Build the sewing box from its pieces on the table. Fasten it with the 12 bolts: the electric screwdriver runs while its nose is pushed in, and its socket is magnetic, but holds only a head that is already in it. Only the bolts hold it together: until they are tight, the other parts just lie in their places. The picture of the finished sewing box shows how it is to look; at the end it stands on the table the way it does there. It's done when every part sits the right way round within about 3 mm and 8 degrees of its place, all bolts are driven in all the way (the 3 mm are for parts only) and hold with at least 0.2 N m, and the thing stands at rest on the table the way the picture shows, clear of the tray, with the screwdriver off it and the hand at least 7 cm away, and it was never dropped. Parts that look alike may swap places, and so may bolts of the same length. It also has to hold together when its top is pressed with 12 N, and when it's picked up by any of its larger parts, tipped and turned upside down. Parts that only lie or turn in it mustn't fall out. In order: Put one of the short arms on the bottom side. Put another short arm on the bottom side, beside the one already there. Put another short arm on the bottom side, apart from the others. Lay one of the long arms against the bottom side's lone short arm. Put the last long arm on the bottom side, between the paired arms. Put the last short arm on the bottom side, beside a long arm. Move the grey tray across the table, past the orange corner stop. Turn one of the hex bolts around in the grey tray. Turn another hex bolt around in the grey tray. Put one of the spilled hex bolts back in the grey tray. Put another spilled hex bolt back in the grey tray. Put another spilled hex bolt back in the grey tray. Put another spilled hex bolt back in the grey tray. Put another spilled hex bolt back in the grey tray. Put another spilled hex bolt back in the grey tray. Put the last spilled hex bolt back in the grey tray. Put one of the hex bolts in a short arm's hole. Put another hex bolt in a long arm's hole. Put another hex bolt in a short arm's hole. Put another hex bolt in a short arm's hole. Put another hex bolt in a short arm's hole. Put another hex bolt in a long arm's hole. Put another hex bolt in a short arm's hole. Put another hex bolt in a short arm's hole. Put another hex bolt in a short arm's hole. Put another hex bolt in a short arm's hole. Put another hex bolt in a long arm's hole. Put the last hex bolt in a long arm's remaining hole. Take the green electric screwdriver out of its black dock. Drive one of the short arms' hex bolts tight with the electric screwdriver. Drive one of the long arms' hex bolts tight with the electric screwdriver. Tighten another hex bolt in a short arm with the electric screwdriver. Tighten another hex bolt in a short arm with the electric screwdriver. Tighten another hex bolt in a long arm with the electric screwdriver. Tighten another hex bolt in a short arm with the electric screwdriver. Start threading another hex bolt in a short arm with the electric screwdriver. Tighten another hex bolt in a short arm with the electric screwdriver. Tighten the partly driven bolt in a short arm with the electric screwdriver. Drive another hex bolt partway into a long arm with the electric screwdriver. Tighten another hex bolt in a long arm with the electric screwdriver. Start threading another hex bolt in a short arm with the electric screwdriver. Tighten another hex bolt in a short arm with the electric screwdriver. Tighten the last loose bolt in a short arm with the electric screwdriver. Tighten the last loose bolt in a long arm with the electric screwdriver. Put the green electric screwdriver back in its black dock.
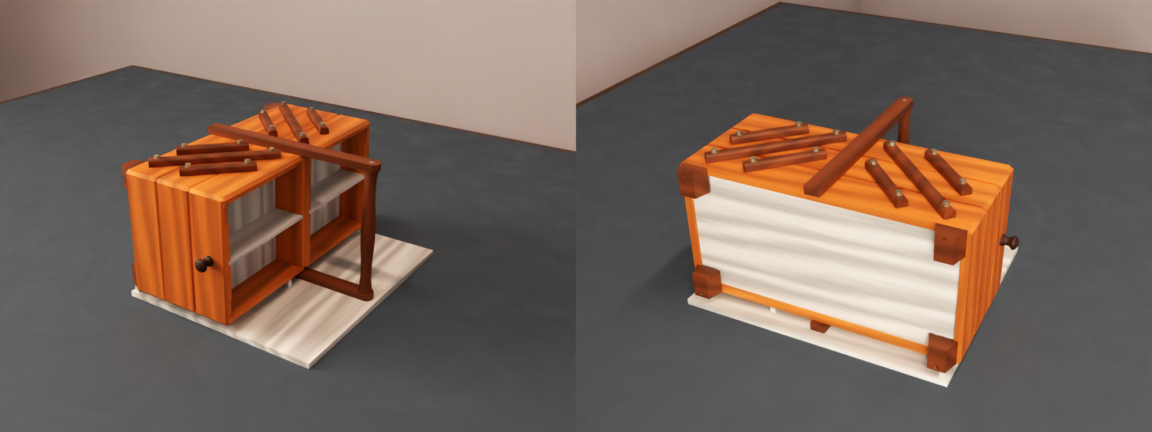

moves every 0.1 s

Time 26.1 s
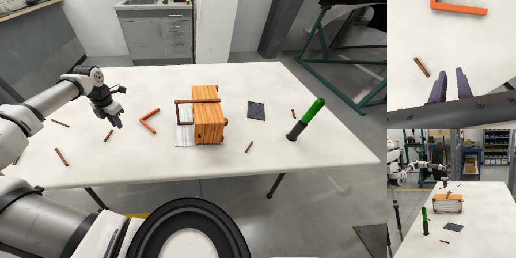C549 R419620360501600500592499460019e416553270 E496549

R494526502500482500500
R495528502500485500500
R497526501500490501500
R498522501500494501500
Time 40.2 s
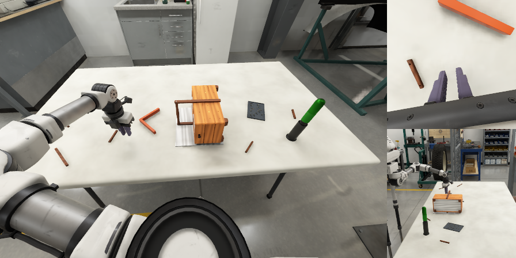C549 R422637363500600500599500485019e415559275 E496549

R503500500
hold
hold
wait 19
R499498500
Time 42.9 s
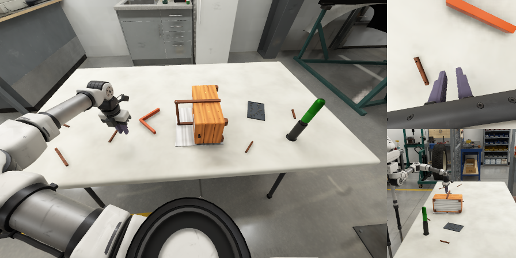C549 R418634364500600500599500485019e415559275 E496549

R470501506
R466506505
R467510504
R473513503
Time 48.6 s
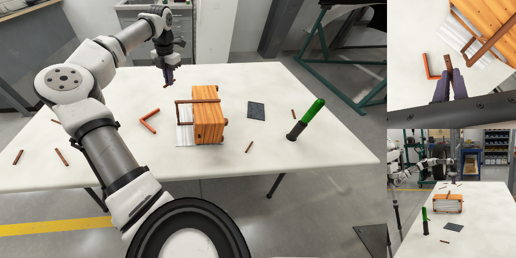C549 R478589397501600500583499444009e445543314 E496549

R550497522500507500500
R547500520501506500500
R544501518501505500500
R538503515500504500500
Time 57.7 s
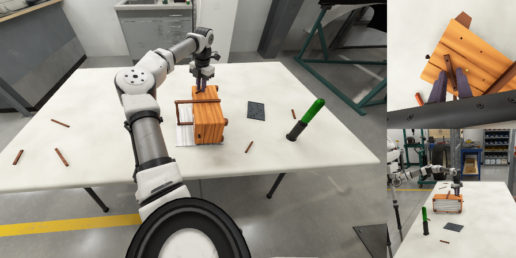C549 R511607410500600500575500434019e466554331 E496549

R500491500
R501487500
R505486496
R511486491
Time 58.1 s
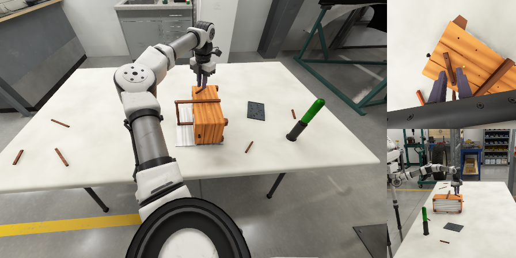C549 R511603410500600500575500434019e467551331 E496549

R517488484
R523490477
R529493471
R533496467500499500500
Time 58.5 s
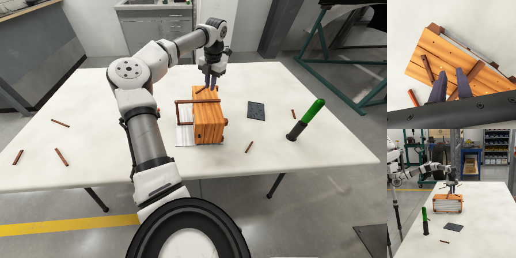C549 R522598399500600500575500434019e466547329 E496549

R537499464
R538502462499499500500
R539504462499499500500e504498501
R538506463e505508505
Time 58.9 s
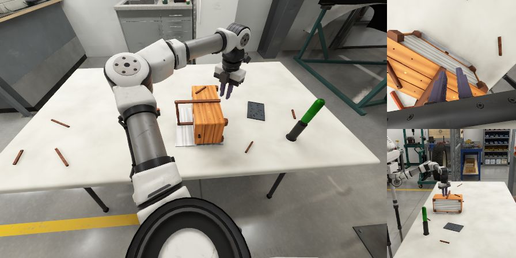C549 R538599384500600500576500435019e466545328 E496549

R537508463500499500500
R537508463
R538509462499499500500
R538512462499499499500
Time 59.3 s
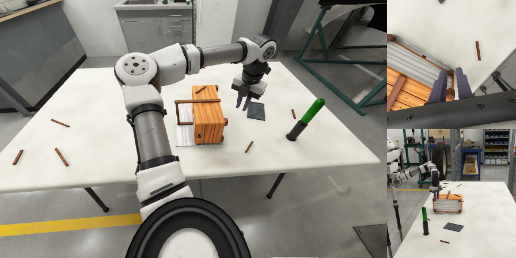C549 R553603368500600500577500436019e471545330 E496549

R537516463
R537518463500499500500
R537520464500499500500
R536522465e526509510
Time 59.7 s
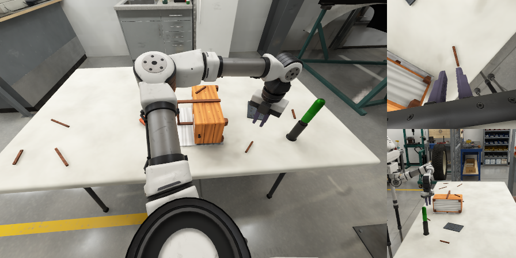C549 R569610353500600500578500437019e480546333 E496549

R533526468500499499500
R530530470
R525531475500499500500
R520530480
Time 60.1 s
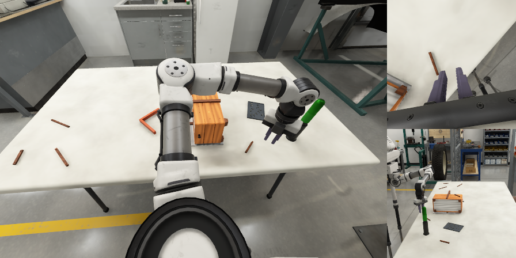C549 R580623342500600500579500438019e490551337 E496549

R515529485499499500500
R511528490
R508524494
R504520496
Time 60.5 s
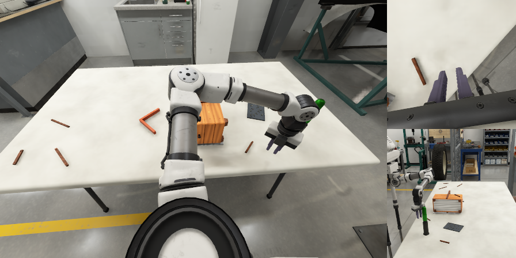C549 R585634338500600499579500439019e496556339 E496549

R502514497
R500509499
R500504500
hold
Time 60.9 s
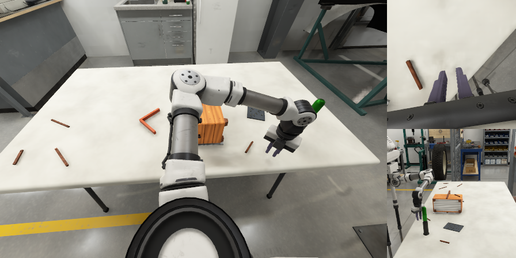C549 R585637337500600499579500439019e497558339 E496549

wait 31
R500500501
R499498501
R497495503
R491493506
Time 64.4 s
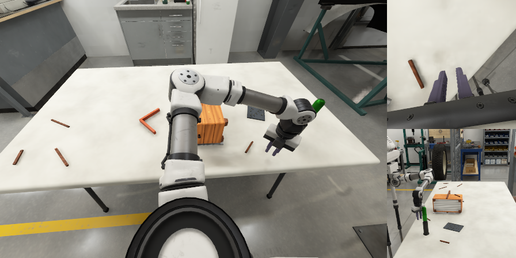C549 R584636338500600499579500439019e496558339 E496549

R485493510
R479495515
R474499520500499500500
R472503522
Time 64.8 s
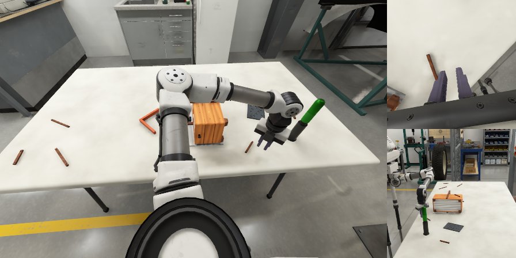C549 R575634345500600499579500439019e488557338 E496549

R473507521
R477510518
R481513514
R488513508
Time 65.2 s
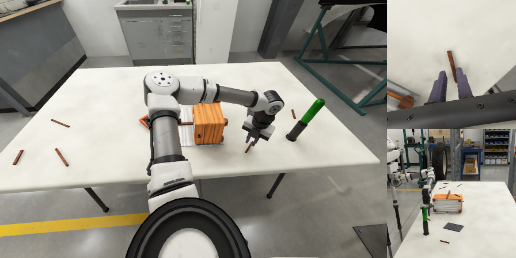C549 R566639352500600499579499439019e480559337 E496549

R494513504
R498510501
R500507500
R500504500
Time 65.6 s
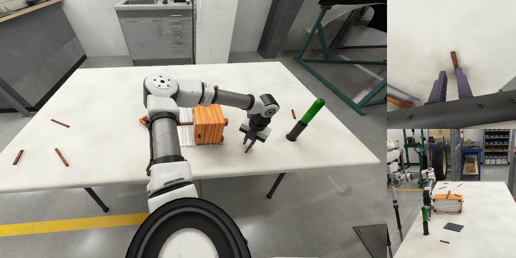C549 R565643352500600499579500439019e479561337 E496549

R500503500
R499503500
R499503500
R498502501
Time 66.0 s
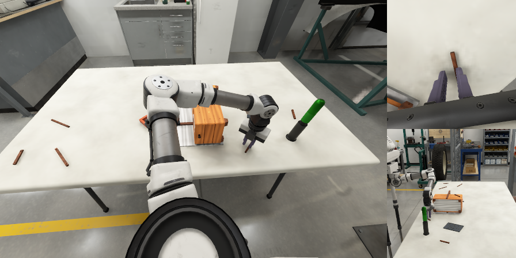C549 R565643352500600499579499439019e479561337 E496549

R496502502
R495502503
R495502503
R495502503
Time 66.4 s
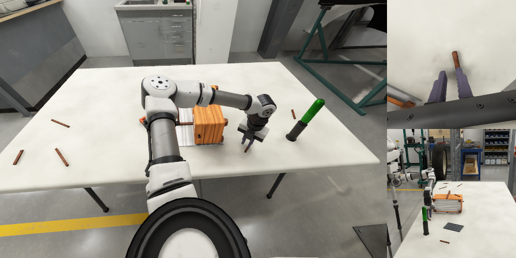C549 R564643353501600499579499439019e478561337 E496549

R495502503
R495503503
R496503503
R496502503
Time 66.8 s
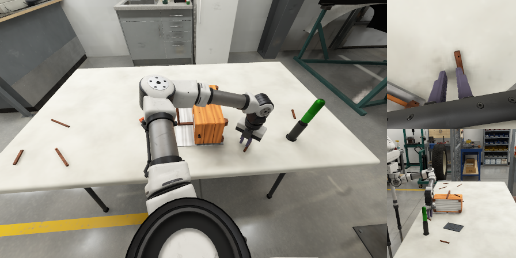C549 R562644355500600499579499439019e476561337 E496549

R497501502
R496500503
hold
R498499502
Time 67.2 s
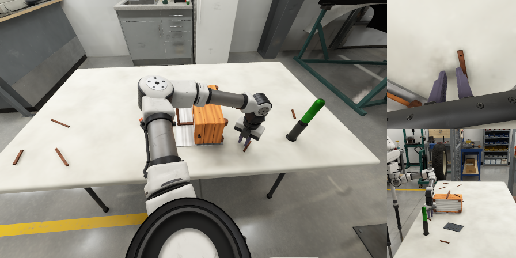C549 R561644355500600499579500439019e475561336 E496549

R499498501
R499497501
R499496501
R499496501
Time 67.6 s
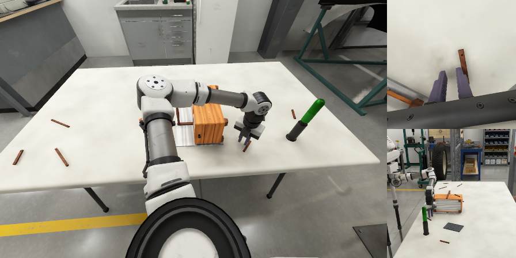C549 R560642356500600499579500439019e475561336 E496549

R500497500
R501496499
R503495497
R508494493
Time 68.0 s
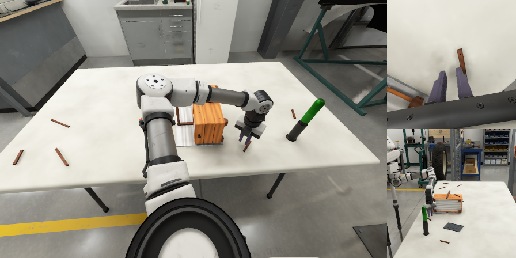C549 R561641355500600499580500439019e475560336 E496549

R514494489
R520495485
R524496482
R527497480
